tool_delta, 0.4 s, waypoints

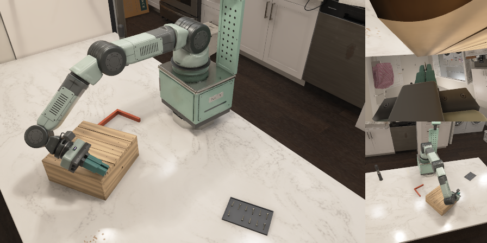R -253 772 729, 87 42 -24, 24 4 97, 6. Camera 913, 0 62 78, 100 0 0

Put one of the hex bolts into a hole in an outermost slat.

R513505489503495504494
